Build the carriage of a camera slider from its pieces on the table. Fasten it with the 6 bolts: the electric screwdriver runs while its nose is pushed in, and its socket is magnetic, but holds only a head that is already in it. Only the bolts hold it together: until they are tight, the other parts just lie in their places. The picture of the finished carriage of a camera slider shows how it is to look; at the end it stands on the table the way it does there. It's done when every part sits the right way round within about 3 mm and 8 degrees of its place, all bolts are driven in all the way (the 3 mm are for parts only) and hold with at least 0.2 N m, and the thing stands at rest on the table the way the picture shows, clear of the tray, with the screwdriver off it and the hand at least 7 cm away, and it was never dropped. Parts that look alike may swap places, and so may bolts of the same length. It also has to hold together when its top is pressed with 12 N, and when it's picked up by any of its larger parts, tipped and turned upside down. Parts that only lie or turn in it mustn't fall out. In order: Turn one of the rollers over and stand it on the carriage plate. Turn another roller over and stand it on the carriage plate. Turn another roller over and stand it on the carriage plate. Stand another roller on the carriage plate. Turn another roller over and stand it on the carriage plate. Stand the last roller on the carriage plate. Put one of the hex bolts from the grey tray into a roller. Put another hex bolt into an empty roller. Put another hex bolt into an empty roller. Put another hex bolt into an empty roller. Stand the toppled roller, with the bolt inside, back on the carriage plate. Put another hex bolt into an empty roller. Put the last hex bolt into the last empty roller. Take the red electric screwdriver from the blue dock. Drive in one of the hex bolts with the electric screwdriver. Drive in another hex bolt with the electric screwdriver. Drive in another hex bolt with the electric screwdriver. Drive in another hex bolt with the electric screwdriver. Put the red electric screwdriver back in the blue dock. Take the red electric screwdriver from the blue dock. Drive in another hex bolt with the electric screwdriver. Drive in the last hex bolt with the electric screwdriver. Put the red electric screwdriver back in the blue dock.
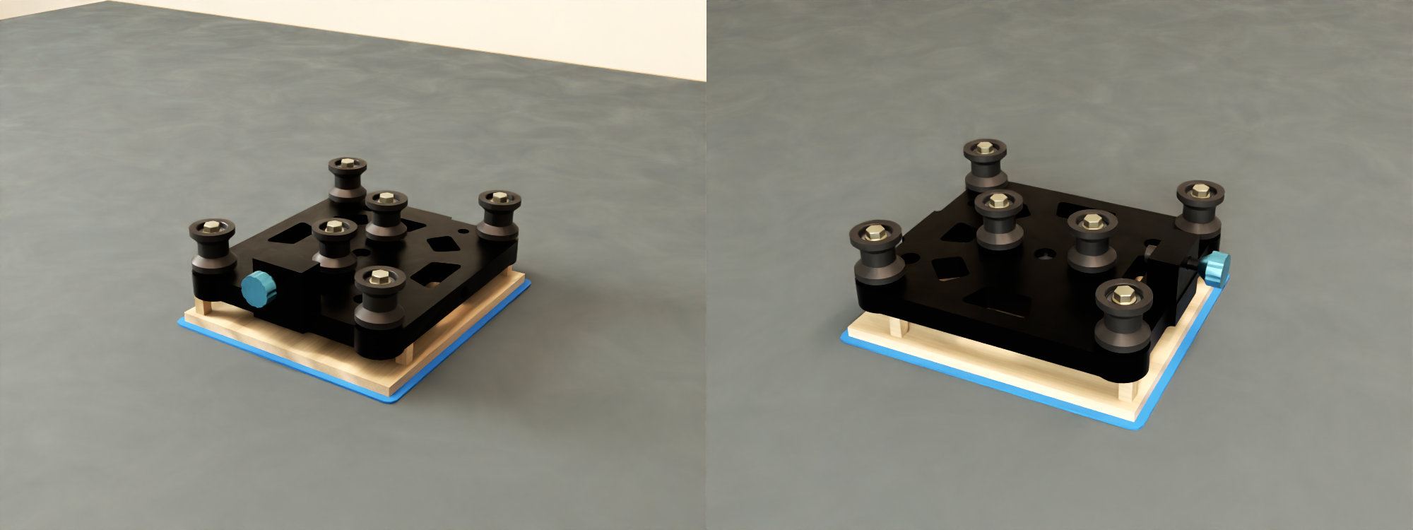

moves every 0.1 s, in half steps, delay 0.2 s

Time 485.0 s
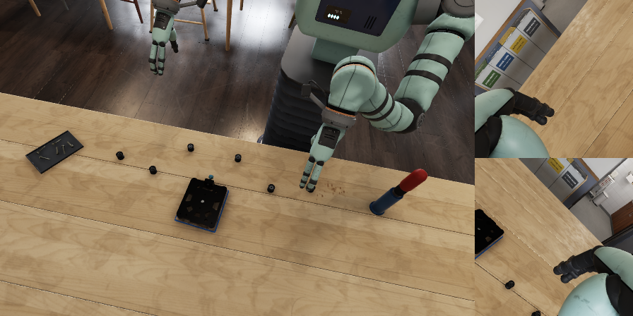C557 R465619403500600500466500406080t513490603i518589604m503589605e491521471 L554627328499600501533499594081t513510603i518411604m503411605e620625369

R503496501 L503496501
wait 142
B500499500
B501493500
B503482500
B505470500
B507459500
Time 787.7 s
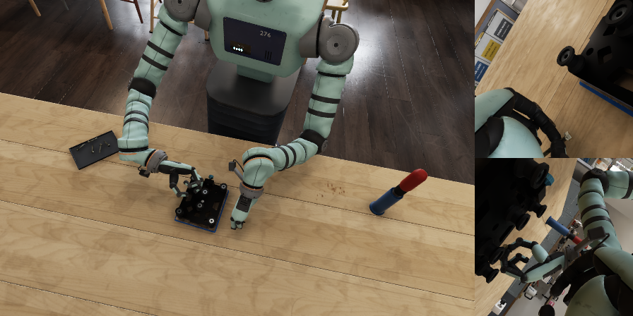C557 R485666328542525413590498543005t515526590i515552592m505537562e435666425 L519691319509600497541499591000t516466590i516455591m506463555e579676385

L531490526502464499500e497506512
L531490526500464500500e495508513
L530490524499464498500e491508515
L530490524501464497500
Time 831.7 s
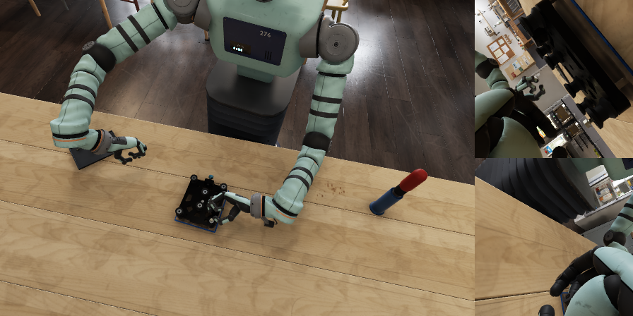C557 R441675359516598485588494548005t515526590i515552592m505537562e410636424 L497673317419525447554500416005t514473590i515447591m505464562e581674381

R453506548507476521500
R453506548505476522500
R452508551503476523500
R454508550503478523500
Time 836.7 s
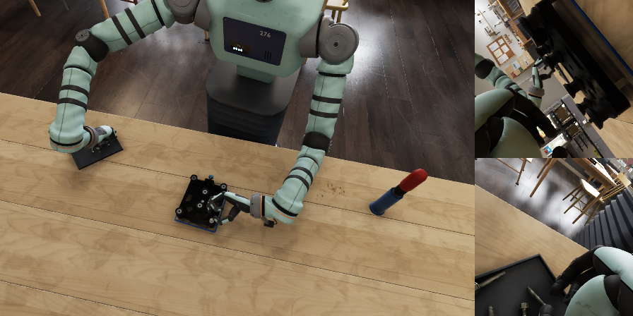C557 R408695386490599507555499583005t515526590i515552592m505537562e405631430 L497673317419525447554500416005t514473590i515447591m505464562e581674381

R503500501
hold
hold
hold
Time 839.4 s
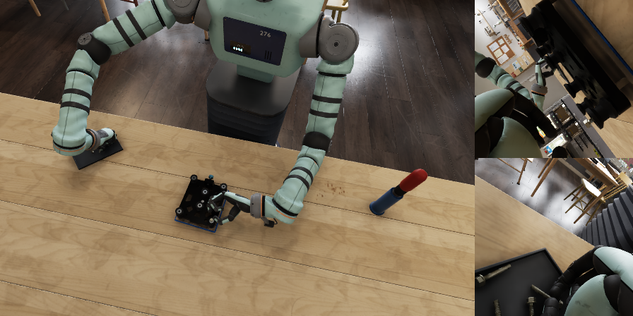C557 R408697386490599507555500583000t515534589i516546590m505537555e406633430 L497673317419525447554500416005t514473590i515447591m505464562e581674381

Rt501503499
hold
hold
hold
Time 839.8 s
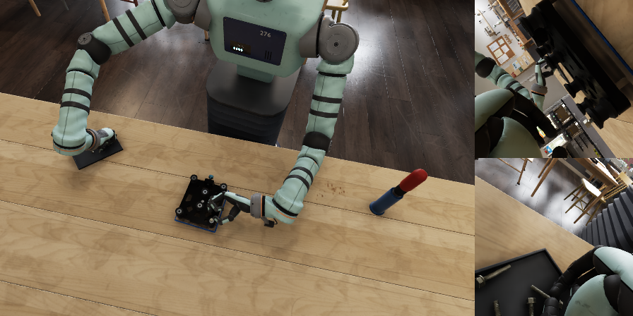C557 R408697386490599507555500583000t515534589i516546590m505538553e406633430 L497673317419525447554500416005t514473590i515447591m505464562e581674381

R501498502
hold
Rt500503499e501490491
hold
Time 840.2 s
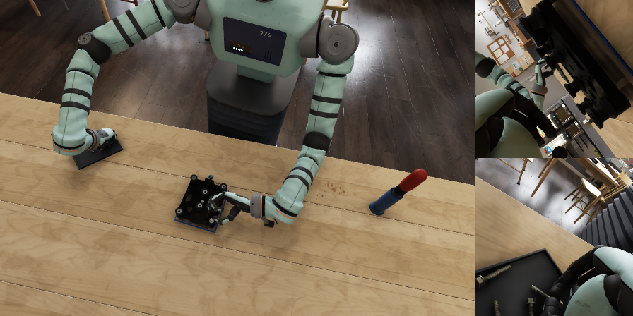C557 R408697386490599507555500583000t515534589i516546590m505538553e406633430 L497673317419525447554500416005t514473590i515447591m505464562e581674381

Rt500501500i500499500
R503498501m500500501
R503494501
R503490501m500500502
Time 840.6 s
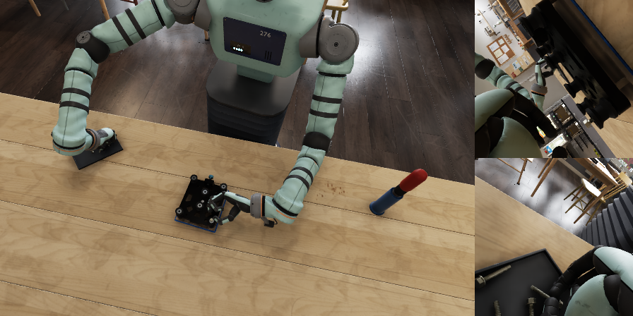C557 R408697386489599507555500583000t515534589i516546590m505538553e406631430 L497673317419525447554500416005t514473590i515447591m505464562e581674381

R501482502i500498499
R501476502
R501474502
R503478503
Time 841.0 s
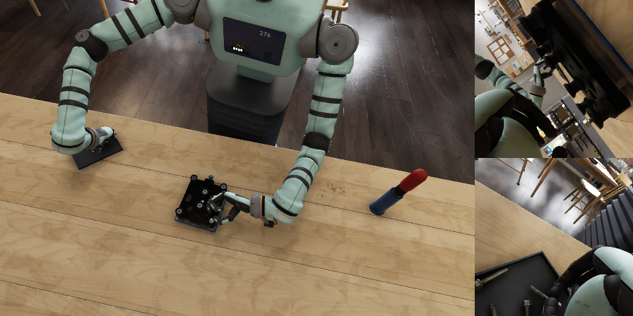C557 R408696386490599507555500583000t515534589i516546591m505537555e405630430 L497673317419525447554500416005t514473590i515447591m505464562e581674381

R503484503
R503488501
hold
hold
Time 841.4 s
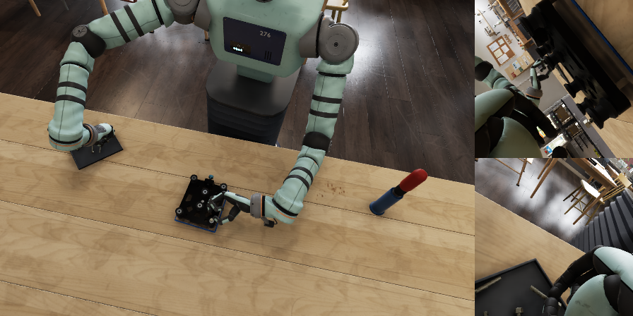C557 R408692386489599507555500584000t515534589i516546591m505538555e404627431 L497673317419525447554500416005t514473590i515447591m505464562e581674381

R501496502
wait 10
Rt500501500
hold
hold
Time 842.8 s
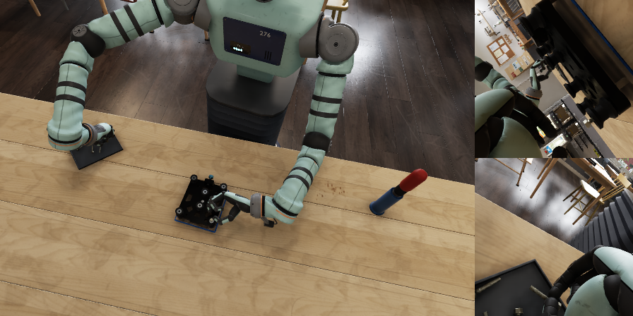C557 R408691386490599507555500583000t515534589i516546591m505538555e404627431 L497673317419525447554500416005t514473590i515447591m505464562e581674381

hold
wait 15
R503494501 L501498502502498499500
R504490500497500499500 L500498500504496498500
R511484495495502498500 L497498499507490495500
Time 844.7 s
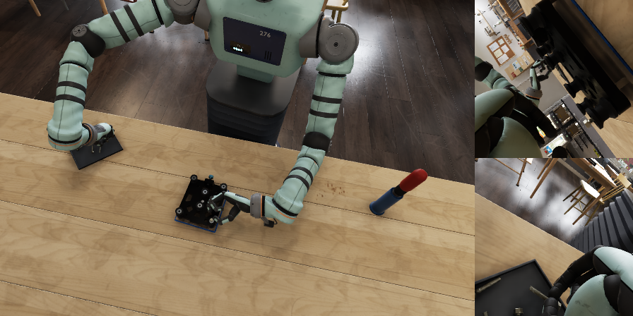C557 R408691386490599507555500583000t515534590i516546591m505538555e404627431 L497673317419525447554500416005t514473590i515447591m505464562e581674381

R519482488491504495500 L493498499511486489500
R532482478487508490500 L490500498515482485500
R543486469481510486500i501497499 L490500496519478483500
R550490464477510486500 L489498494520476485500
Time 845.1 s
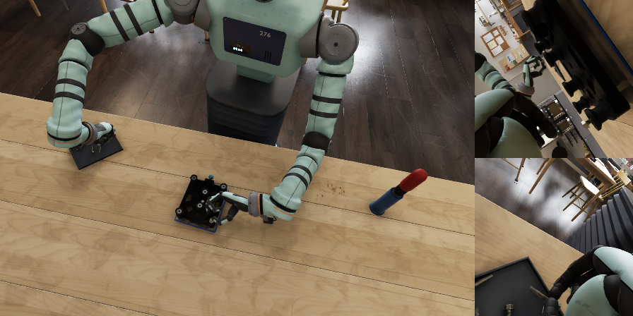C557 R410689385492600503556502583000t515534590i516546591m505538555e404626431 L496674316424532444560502420005t514473590i515447591m505464562e581674381

R555490461476510484500 L488498492520474487500
R558490458473512483500t500502499 L489500494522476486500
R557492456472514481500 L489502494524476485500
R558490453474512481500 L489502494525476487500
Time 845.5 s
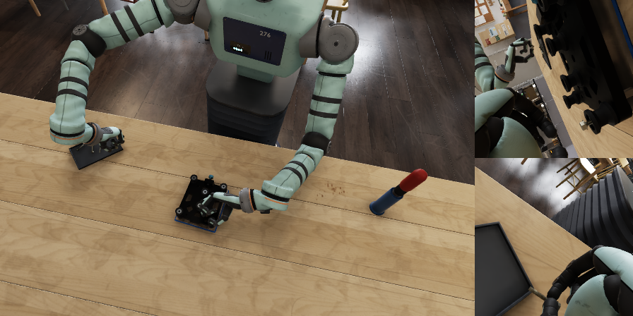C557 R420687376502599488563508577000t515534590i516545591m505538555e404629432 L493675314439549438574505432005t514473590i515447591m505464562e580673380

R558490453475514482500 L489502494524476490500
R556488452475516482500 L488500492525478492500
R554486453477516482500 L488500492525478492500
R554484453479514481500 L489500494525478492500e484478478
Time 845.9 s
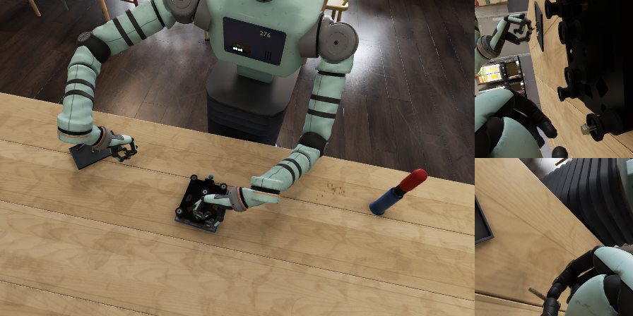C557 R431685366512595471570513570000t515534590i516545591m505538555e406634432 L491677313454565439584508446005t514473590i515447591m505464562e576670377

R553482456478514479500 L489502494525478493500e491474473
R549482457476514480500 L490502491526478495500
R544484460476510480500 L490502491527478497500
R541484463475508478500t500502500 L488502492528478499500e482476479
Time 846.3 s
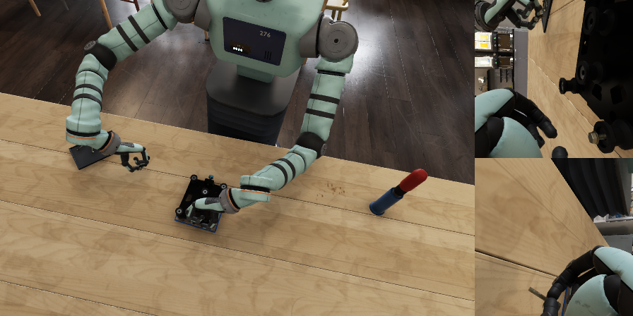C557 R443682355520587454580513559000t515534590i516545591m505538555e409640430 L488678311469578446592511463005t514473590i515447591m505464562e573666373

R539484464475508476500 L488502492526478500500
R539482464474506479500 L492500491524480501500e484476483
R539484464474508479500i500497498 L492500491524480501500
R541482463474510479500 L493502494520482502500
